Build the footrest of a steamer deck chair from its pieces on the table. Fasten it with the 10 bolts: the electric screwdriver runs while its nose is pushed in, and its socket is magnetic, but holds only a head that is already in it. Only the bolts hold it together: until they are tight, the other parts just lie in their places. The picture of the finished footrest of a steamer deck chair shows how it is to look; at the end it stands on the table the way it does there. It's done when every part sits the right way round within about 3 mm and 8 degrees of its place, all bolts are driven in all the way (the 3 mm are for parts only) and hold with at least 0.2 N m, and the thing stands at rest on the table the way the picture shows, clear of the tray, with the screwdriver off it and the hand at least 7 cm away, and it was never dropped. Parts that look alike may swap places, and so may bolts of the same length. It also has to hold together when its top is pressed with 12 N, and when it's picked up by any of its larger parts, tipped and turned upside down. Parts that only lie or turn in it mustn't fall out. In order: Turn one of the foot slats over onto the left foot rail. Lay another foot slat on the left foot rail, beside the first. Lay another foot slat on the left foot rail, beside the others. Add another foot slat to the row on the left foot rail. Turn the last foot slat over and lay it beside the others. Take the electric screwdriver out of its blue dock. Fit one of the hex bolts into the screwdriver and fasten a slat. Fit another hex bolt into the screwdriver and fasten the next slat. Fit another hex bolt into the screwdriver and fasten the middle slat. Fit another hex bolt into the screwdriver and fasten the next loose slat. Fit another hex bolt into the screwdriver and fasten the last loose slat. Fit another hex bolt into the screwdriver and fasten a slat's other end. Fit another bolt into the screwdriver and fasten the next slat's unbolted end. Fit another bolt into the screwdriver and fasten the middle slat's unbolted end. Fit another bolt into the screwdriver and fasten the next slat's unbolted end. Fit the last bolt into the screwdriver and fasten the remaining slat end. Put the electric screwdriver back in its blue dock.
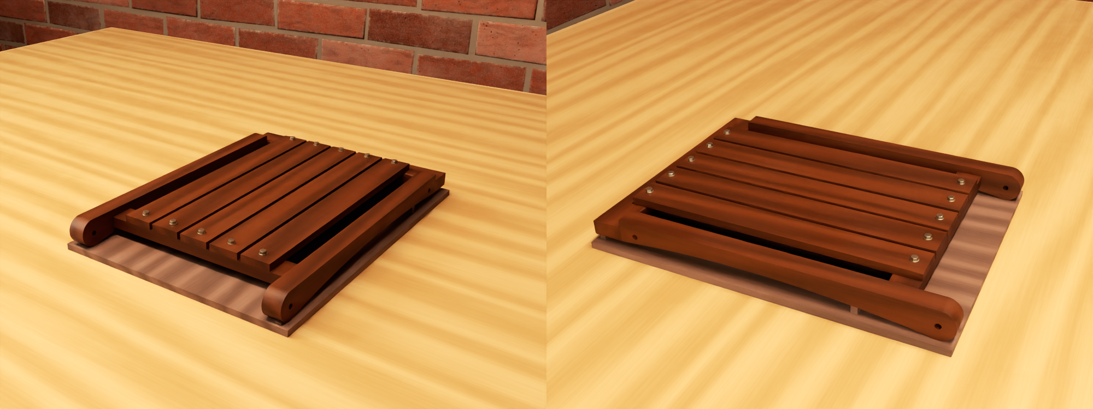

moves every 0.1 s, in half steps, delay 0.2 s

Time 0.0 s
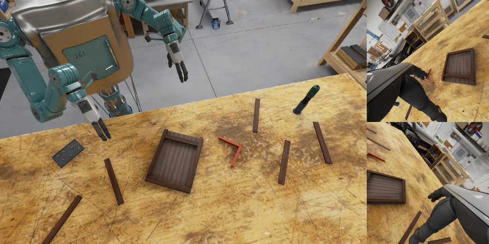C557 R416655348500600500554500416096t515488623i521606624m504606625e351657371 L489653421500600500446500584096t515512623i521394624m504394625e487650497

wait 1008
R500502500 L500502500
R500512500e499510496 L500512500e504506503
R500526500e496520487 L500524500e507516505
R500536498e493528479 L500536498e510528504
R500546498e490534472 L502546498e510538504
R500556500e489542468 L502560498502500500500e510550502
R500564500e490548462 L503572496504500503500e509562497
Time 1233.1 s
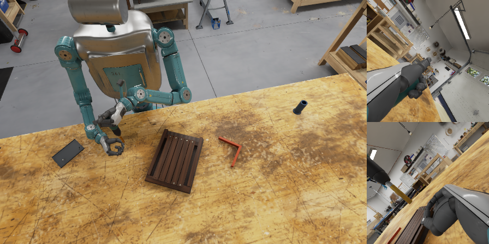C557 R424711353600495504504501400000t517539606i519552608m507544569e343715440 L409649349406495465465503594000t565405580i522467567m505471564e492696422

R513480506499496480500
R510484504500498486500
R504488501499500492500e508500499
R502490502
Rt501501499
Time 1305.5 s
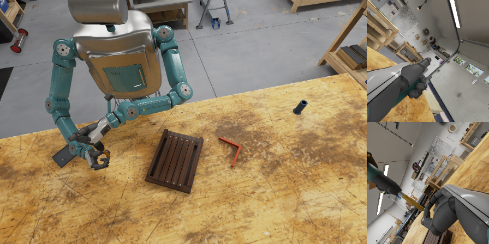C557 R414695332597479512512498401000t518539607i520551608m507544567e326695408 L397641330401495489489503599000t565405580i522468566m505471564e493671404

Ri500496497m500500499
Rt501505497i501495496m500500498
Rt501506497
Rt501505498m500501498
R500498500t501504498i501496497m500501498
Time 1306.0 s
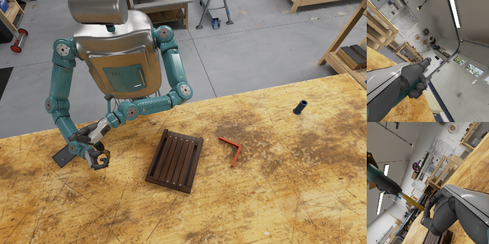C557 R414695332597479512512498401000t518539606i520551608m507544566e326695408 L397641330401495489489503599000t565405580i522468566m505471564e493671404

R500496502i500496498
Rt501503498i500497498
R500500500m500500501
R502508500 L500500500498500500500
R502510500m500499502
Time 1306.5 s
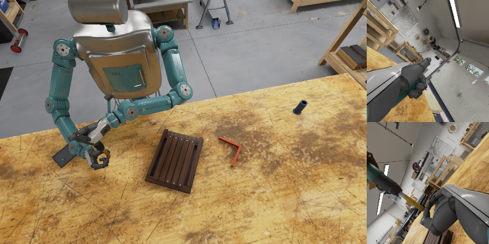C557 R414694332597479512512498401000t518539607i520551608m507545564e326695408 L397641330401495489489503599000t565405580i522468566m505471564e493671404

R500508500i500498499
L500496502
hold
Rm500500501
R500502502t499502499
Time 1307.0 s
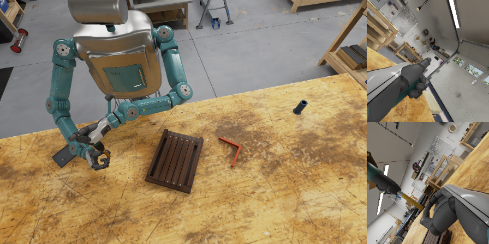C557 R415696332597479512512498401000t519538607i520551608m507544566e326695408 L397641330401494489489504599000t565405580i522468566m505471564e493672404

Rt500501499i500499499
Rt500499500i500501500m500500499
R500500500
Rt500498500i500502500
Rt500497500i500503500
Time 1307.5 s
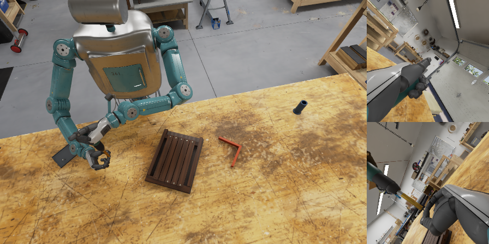C557 R414696332597479512512498401000t519538607i520552608m507544566e326695408 L397640330401495489489504599000t565405580i522468566m505471564e493672404

Rt500495500i499505500m500500501
Ri499507500m500500504
Rt499499500i499505500m499500506
Rm499500506
Rm500500504
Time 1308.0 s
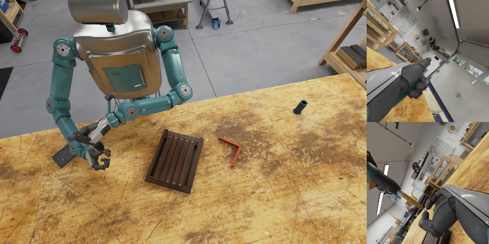C557 R415696332597479512512498401003t519533607i519559608m507544569e326695408 L397641330401495489489504599000t565405580i522468566m505471564e493672404

Rm500500502
Rm500500502
hold
hold
hold
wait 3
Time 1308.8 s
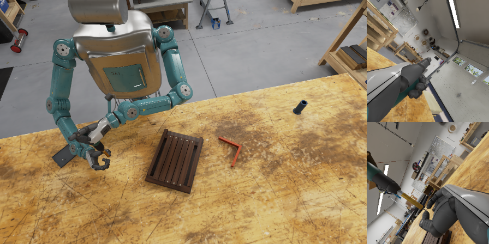C557 R415696332597479512512498401003t518534607i518560608m506544574e326695408 L397641330401495489489504599000t565405580i522468566m505471564e493672404

hold
hold
hold
hold
hold
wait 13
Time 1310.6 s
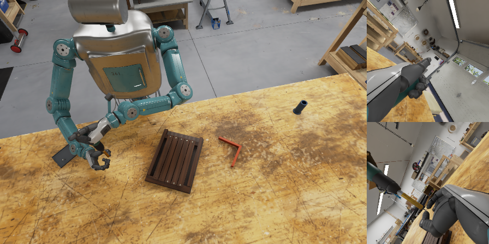C557 R415696332597479512512498401003t518534607i518560608m506544574e326695408 L397641330401495489489504599000t565405580i522468566m505471564e493672404

hold
hold
hold
hold
hold
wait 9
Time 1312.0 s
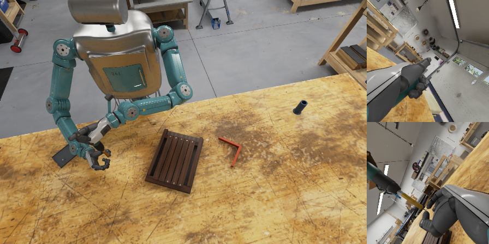C557 R415696332597479512512498401003t518534607i518560608m506544574e326695408 L397641330401495489489504599000t565405580i522468566m505471564e493672404

hold
hold
hold
hold
hold
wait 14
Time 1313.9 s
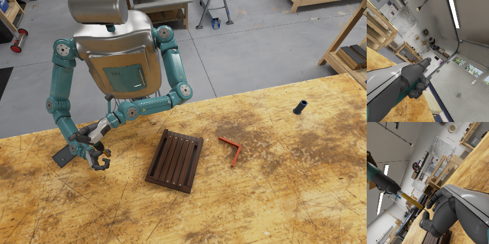C557 R415696332597479512512498401003t518534607i518560608m506544574e326695408 L397641330401495489489504599000t565405580i522468566m505471564e493672404

hold
hold
hold
hold
hold
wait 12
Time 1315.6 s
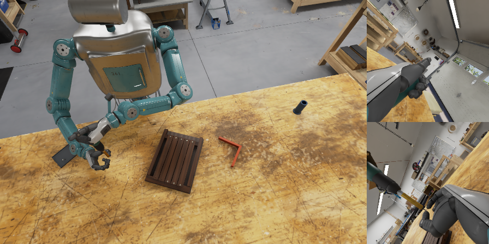C557 R415696332597479512512498401003t518534607i518560608m506544574e326695408 L397641330401495489489504599000t565405580i522468566m505471564e493672404

hold
hold
hold
hold
hold
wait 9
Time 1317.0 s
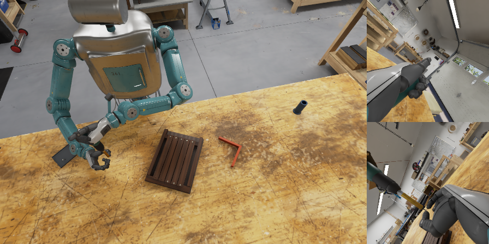C557 R415696332597479512512498401003t518534607i518560608m506544574e326695408 L397641330401495489489504599000t565405580i522468566m505471564e493672404

hold
hold
hold
hold
hold
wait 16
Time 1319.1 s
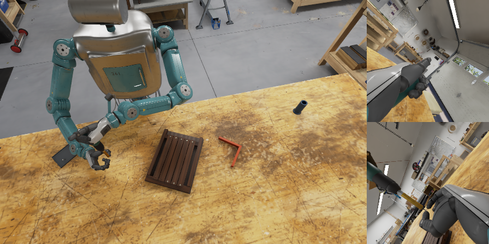C557 R415696332597479512512498401003t518534607i518560608m506544574e326695408 L397641330401495489489504599000t565405580i522468566m505471564e493672404

hold
hold
hold
hold
hold
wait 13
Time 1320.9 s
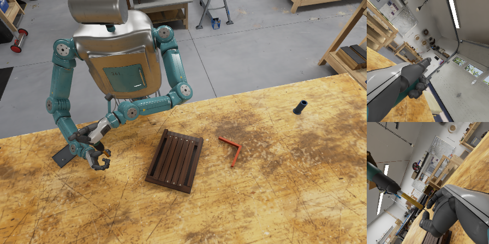C557 R415696332597479512512498401003t518534607i518560608m506544574e326695408 L397641330401495489489504599000t565405580i522468566m505471564e493672404

hold
hold
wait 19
R494504499 L500494500
R488508498498500500500 L502488500
R482514501493498503500 L508486499500496498500
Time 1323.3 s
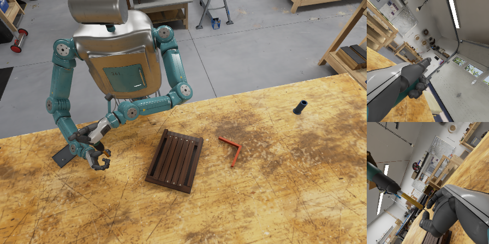C557 R414696332597479512512498401003t518534607i518560608m506544574e326695408 L397640330401495489489504599000t565405580i522468566m505471564e493671404

R481520505487494508500 L515490496502494498500
R487524508473488516500 L524498492502492498500
R496526513462482522500 L532506489502488498500
R505526519455480527500 L536514488502486500500
R508524524451478528500 L534514489502486500500
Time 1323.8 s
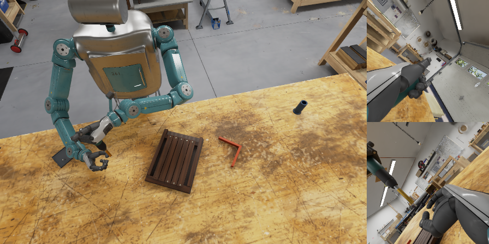C557 R411702334597492522521482404003t518534607i518560608m506544574e326693406 L402639328402495483482502598000t565405580i522468566m505471564e494673405

R508524524451476526500 L534516487502486498500
R505522521451474524500 L537518486502486498500
R496520522450472522500 L537518486502486498500
R491520521450470522500 L534516487500486498500
R489520520450468520500 L534518489500486498500e504520515
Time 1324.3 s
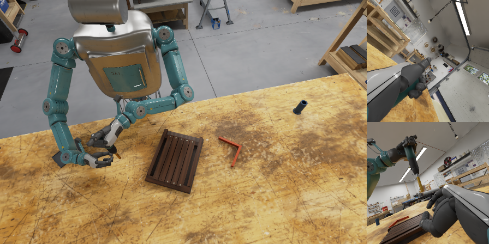C557 R412710340588529538548450427003t518534607i518560608m506544574e330689399 L412644324405495470470500595000t565405580i522468566m505471564e495680409

R487520520450466518500 L536518488502486500500
R481518517450464518500 L537518486502486500500
R473518516451462516500 L534518487500486498500
R467516515451462514500 L534518487500486498500e502516512
R464518512453460513500 L534518487502486498500
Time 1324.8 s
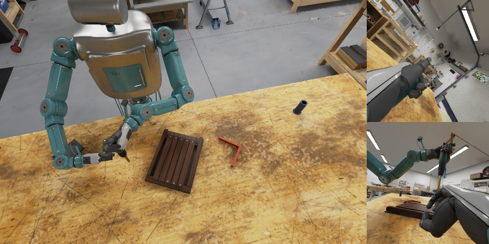C557 R406717345567561541573437474003t518534607i518560608m506544574e335682392 L422649320409495458458500591000t565405580i522468566m505471564e495686413

R460516510453458513500 L534518487502486498500
R458514509456456511500 L535518485500486498500
R452516508458454511500 L534518487500486498500
R446516505460452512500 L534518487500486498500
R441516502462450512500 L534518487500486498500e500512510
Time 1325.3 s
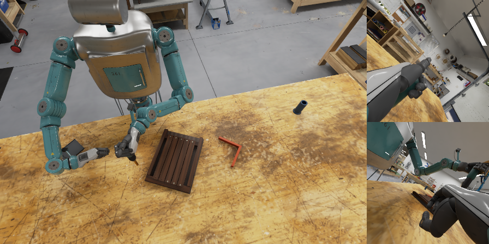C557 R394722348545583532579446530003t518534607i518560608m506544574e339674386 L432654316415496447447500585000t565405580i522468566m505471564e494690416

R437514502464450510500 L535520485500486498500
R435514499466448511500 L535520485500488498500
R431512499467446513500 L533520487500488498500
R427510498469444513500 L534518487498486498500
R421510497473444514500 L533520487498486498500
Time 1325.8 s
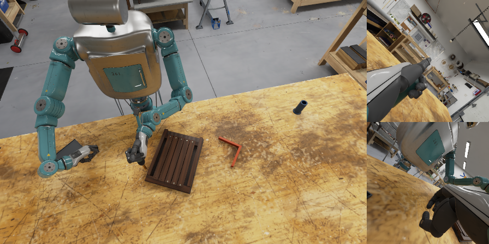C557 R376727348524595518557471577003t518534607i518560608m506544574e342667383 L441660312422496437437501578000t565405580i522468566m505471564e493693419

R421512499477446516500 L533518487500488498500
R421510499481446517500 L534518487500488498500
R419510499485444520500 L533518487498488498500
R417508500486444522500 L531518487498488500500
R420512503490448523500 L530522489500488500500
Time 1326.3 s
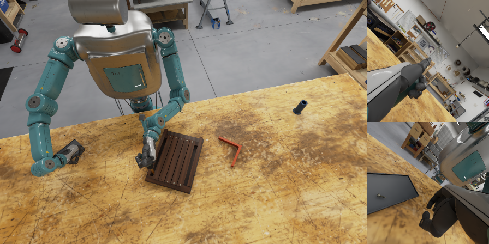C557 R354730347504600505513494599003t518534607i518560608m506544574e335663383 L451665308430496429429503570000t565405580i522468566m505471564e490697421

R429518502492456523500 L528524490500488498500
R449522502495468517500 L524524492498492498500
R467524501496478512500 L517524493498494498500e491506507
R486522502 L507520495
R496516501 L502512498502498500500
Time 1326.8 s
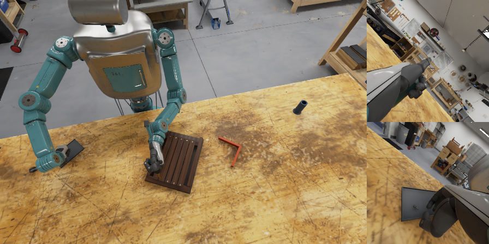C557 R337735347487599497478500597003t518534607i518560608m506544574e329662385 L458672305436495423423504564000t565405580i522468566m505471564e486699424

R500510500500500500500 L500506502
L500502502
hold
hold
hold
hold
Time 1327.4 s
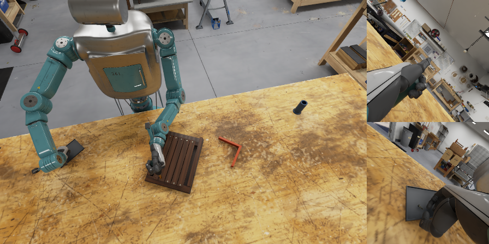C557 R337737347486599497476500597003t518534607i518560608m506544574e329663385 L458674305437495423423503563000t565405580i522468566m505471564e485700424

hold
hold
hold
hold
hold
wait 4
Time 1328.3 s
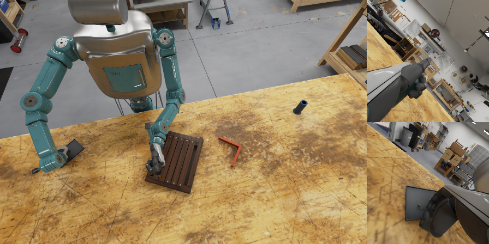C557 R337737347486599497476500597003t518534607i518560608m506544574e329663385 L458674305437495423423503563000t565405580i522468566m505471564e485700424

hold
hold
hold
hold
hold
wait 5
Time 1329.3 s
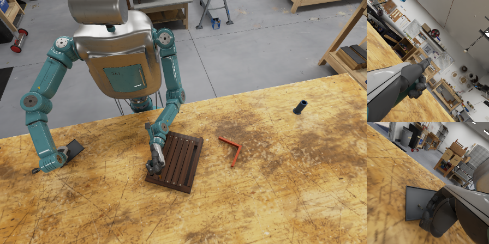C557 R337737347486599497476500597003t518534607i518560608m506544574e329663385 L458674305437495423423503563000t565405580i522468566m505471564e485700424

hold
hold
hold
hold
hold
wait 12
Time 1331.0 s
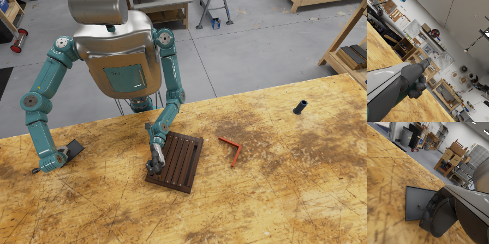C557 R337737347486599497476500597003t518534607i518560608m506544574e329663385 L458674305437495423423503563000t565405580i522468566m505471564e485700424

hold
hold
hold
hold
hold
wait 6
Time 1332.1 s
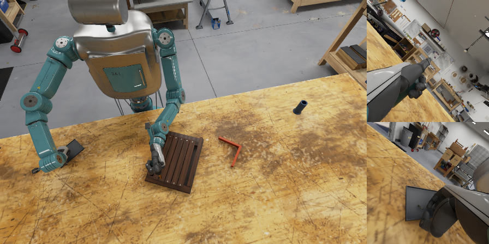C557 R337737347486599497476500597003t518534607i518560608m506544574e329663385 L458674305437495423423503563000t565405580i522468566m505471564e485700424

hold
hold
hold
hold
hold
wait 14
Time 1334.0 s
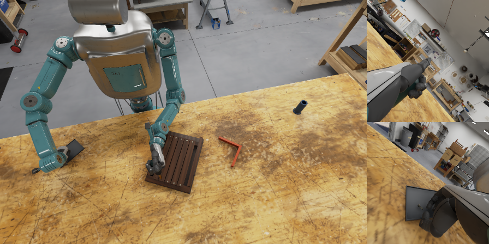C557 R337737347486599497476500597003t518534607i518560608m506544574e329663385 L458674305437495423423503563000t565405580i522468566m505471564e485700424

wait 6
L500500500
L500502498
L500504498
L500504500
L498506500
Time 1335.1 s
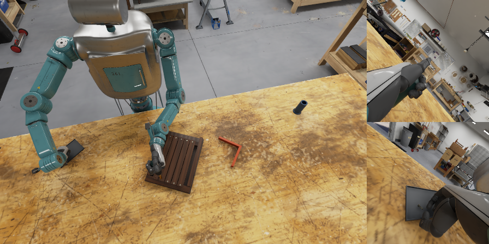C557 R337737347486599497476500597003t518534607i518560608m506544574e329663385 L458674305437495423423504563000t565405580i522468566m505471564e485700424

L498506500
L500504500
L500504502
L500506502
L500506500
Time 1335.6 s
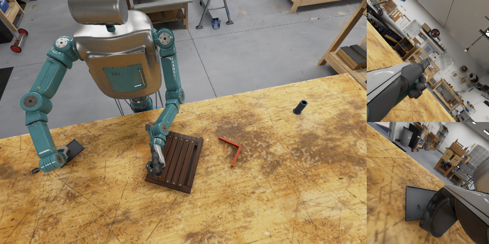C557 R337737347486599497476500597003t518534607i518560608m506544574e329663385 L458676305437495423423504563000t565405580i522468566m505471564e484701425

L500504500
hold
hold
hold
hold
hold
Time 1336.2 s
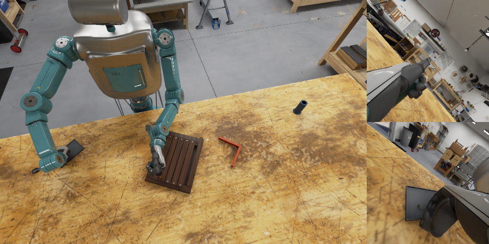C557 R337737347486599497476500597003t518534607i518560608m506544574e329663385 L458677305437495423423504563000t565405580i522468566m505471564e483701425

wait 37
L500504500
L500510500
L500514500
L500516500
L500518500
hold
R500500500
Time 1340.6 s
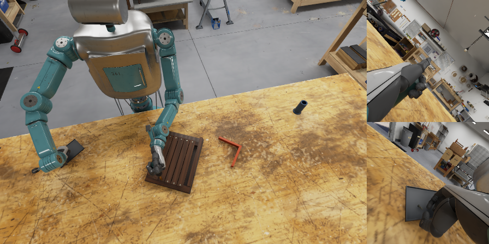C557 R337737347486599497476500597003t518534607i518560608m506544574e330663385 L458679305436495423423504563000t565405580i522468566m505471564e483701425

L502512500
hold
hold
L502512498e468508507
R498500500 L502514498
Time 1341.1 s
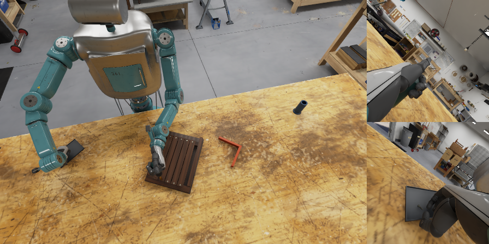C557 R337737347486599497476500597003t518534607i518560608m506544574e329663385 L458679305436496423423504564000t565405580i522468566m505471564e483701425

R494502499500498500500
R490502498 L502514500
R488502496500496502500
R488502496 L500514500
R490502498500496500500 L500516500
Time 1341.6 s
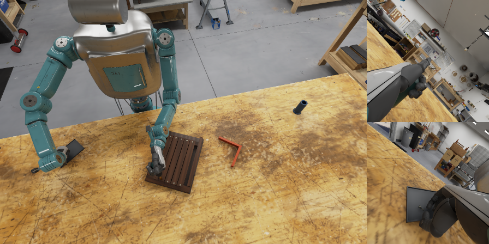C557 R335737347486599496475500597003t518534607i518560608m506544574e329663385 L458679305436496423423504564000t565405580i522468566m505471564e480702426

R492504499
R496508499
R500510498 L502516498
R500508498
hold
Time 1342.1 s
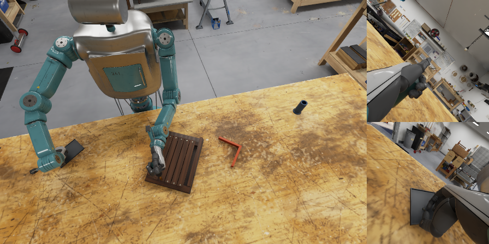C557 R333738347486599496473500596003t518534607i518560608m506544574e329664385 L457680305436496423423504564000t565405580i522468566m505471564e479702426

L502516500
hold
hold
hold
hold
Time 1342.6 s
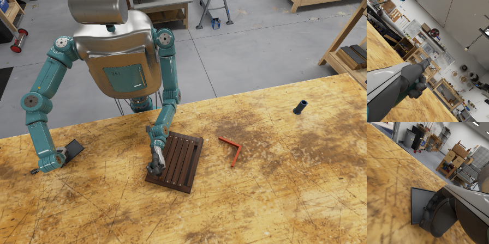C557 R333739347486599496473500596003t518534607i518560608m506544574e329664385 L458680305436496423423504564000t565405580i522468566m505471564e479702426

R500502500 L502516500
R500504500
hold
R500504498t500502500i500497500 L502516498
Rt499504500i500495500
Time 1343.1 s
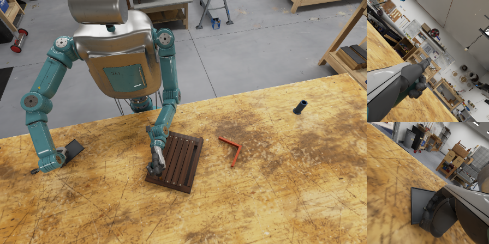C557 R333739347486599496473500596003t518534606i518560608m506544574e329664385 L458680305436496423423504563000t565405580i522468566m505471564e479702426

Rt500504500i501495500
Ri501495500
Rt500502500i501495500 L500516500
hold
Rt500503500i500498500
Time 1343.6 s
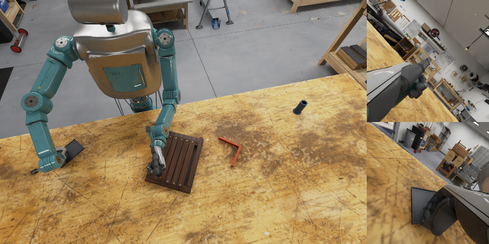C557 R333739347486599496473500596000t518538606i519553608m506544574e329664385 L458680305436496423423504563000t565405580i522468566m505471564e479702426

Rt500500499i500499499m500500499 L502516498
Rt500501498i500498498m500500497
Rt500501499
Rt500502499i500497498m500500497
Ri500497499m500500497 L502516500
